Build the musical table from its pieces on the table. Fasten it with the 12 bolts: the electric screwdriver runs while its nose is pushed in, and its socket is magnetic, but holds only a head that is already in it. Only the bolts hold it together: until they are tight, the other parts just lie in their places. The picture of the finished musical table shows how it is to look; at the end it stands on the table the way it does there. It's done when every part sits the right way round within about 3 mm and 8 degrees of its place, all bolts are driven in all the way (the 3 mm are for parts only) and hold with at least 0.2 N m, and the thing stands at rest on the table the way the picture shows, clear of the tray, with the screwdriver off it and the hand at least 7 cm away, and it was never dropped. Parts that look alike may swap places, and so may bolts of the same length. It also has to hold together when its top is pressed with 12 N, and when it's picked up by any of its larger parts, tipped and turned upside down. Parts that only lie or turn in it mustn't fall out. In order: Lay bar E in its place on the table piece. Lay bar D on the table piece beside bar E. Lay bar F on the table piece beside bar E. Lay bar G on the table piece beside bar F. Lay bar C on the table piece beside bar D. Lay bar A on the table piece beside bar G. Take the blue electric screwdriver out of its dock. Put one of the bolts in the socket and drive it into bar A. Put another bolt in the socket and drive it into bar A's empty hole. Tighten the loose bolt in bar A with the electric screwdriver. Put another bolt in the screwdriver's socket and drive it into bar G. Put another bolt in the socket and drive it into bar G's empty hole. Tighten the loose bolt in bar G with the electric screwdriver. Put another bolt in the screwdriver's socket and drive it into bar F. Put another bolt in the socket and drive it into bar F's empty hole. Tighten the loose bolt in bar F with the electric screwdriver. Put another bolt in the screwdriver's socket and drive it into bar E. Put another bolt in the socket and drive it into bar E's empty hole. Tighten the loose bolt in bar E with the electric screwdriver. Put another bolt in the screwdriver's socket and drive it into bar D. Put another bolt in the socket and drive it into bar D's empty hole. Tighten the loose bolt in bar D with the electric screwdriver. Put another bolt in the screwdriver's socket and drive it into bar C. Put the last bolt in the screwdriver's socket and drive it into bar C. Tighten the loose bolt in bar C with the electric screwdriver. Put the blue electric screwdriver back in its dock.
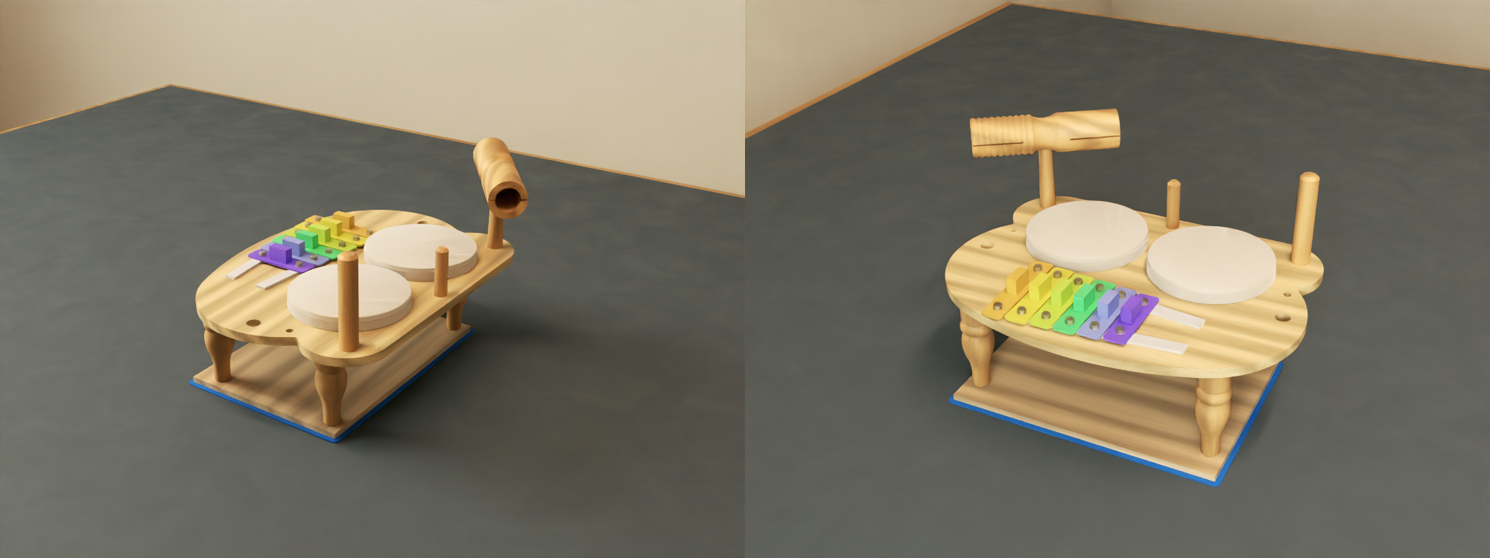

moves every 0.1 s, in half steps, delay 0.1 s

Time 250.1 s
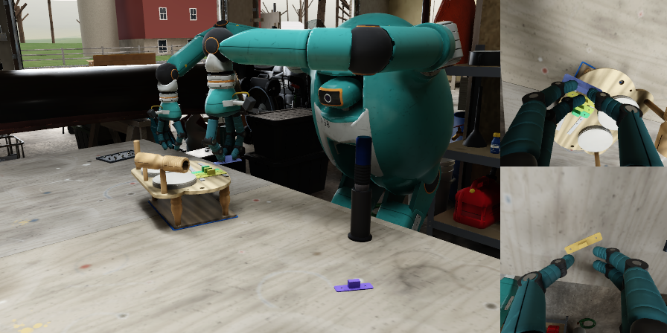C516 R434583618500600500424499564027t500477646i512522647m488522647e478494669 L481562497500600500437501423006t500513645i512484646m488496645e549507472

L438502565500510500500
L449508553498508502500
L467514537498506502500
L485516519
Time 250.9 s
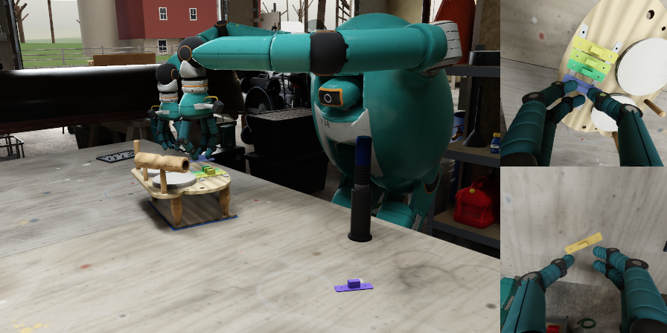C516 R434583618500600500424500564027t500477646i512522647m488522647e478494669 L468566512500600500431500428006t500513645i512484646m488496645e538509487

hold
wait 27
L500504502500498500500
L501508504
L501516504500496500500
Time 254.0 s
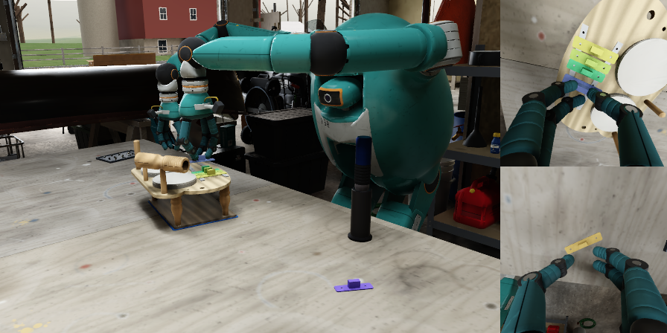C516 R434583618500600500424500564027t500477646i512522647m488522647e478494669 L468567512500600500432500427006t500513645i512484646m488496645e539509487

L501520504500496500500
L502518502500496500500
L502514500
L500508500
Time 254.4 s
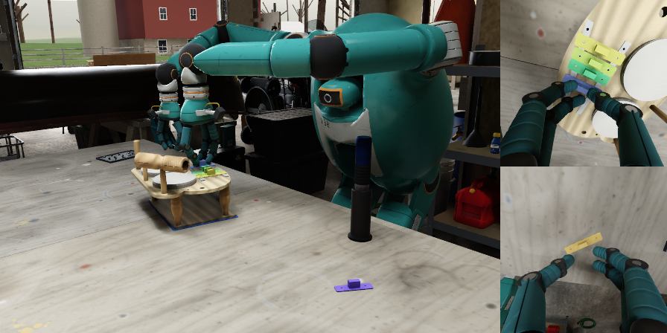C516 R434583618500600500424500564027t500477646i512522647m488522647e478494669 L468570513500600500434500425006t500513645i512484646m488496645e539511487

L500504502
L500502502
hold
hold
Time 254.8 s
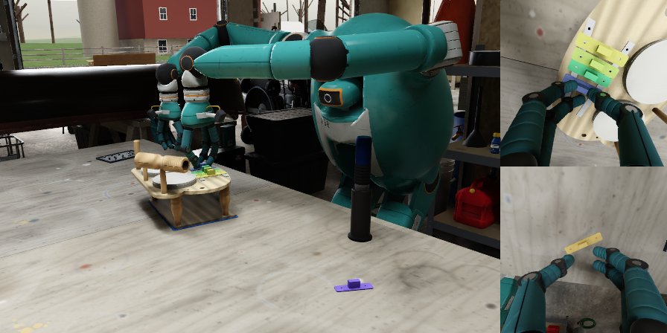C516 R434583618500600500424500564027t500477646i512522647m488522647e478494669 L468571513500600500434500425006t500513645i512484646m488496645e539511487

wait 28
L500500498
L499500496
L499500496
L499500496500502500500
hold
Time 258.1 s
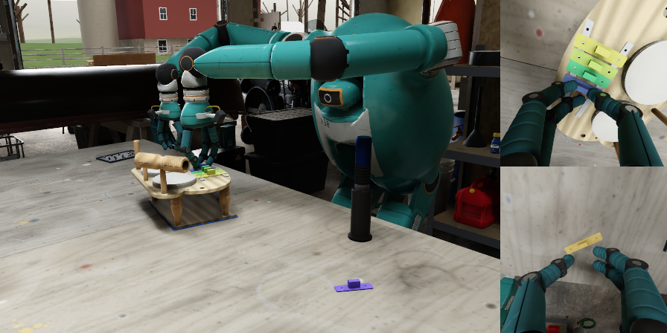C516 R434583618500600500424500564027t500477646i512522647m488522647e478494669 L468571512500600500433500425006t500513645i512484646m488496645e539511487

L500500498
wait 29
L500502500
Lt500499500i500502500
L500502502t500501500i500499500
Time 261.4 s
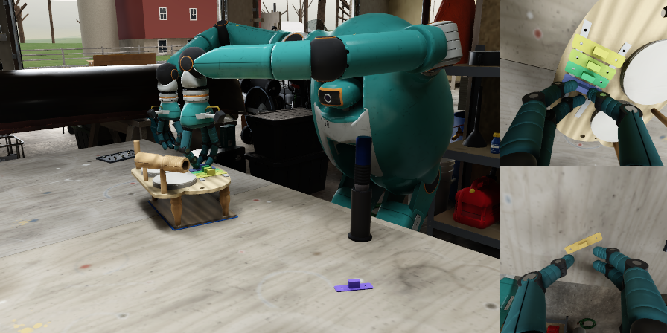C516 R434583618500600500424500564027t500477646i512522647m488522647e478494669 L468571512500600500433500426006t500513645i512484646m488496645e539512487

Lt500502500i500498500m500498500
Lt500503500i500497500m500496500
Lt500504500i500495500m500495500
Lt500504500
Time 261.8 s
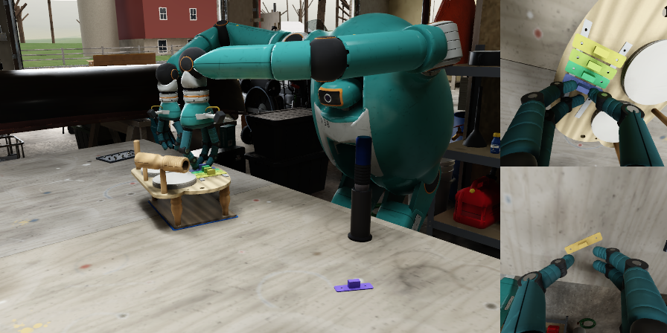C516 R434583618500600500424500564027t500477646i512522647m488522647e478494669 L468571512500600500433500426013t500516645i512481646m488492645e539512487

Lt500504500i500495500m500497500
hold
L500498500t500502500
L500496500
